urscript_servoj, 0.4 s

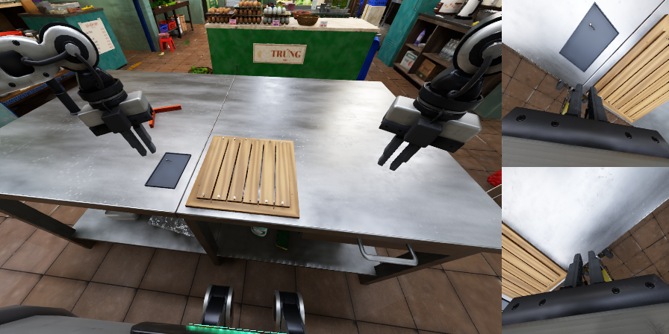R joints 109 64 -100 115 -80 93 -97, 391 -270 930, 0 0 -100, -54 -84 0, 12. L joints 97 67 -91 108 -79 90 -112, 408 283 912, -2 -13 -99, 43 -90 11, 12. Torso joints 324. Base. Head 4 48. Camera 118 6 1194, 66 5 -75, 8 -100 0
servoj([1.8937, 1.1126, -1.7434, 2.0027, -1.3876, 1.6187, -1.6909]) # right
rq_move(227) # right
servoj([1.7015, 1.1644, -1.5891, 1.8928, -1.3796, 1.5745, -1.9602]) # left
rq_move(227) # left
set_torso([0.324])
set_base([0.000, 0.000, 0.0000])
set_head([0.0765, 0.8442])

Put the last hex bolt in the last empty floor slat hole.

servoj([1.5470, 1.1736, -1.5834, 1.5720, -1.1862, 1.4215, -1.9077]) # left
set_base([0.000, 0.000, 0.0003])
set_head([0.0744, 0.8438])
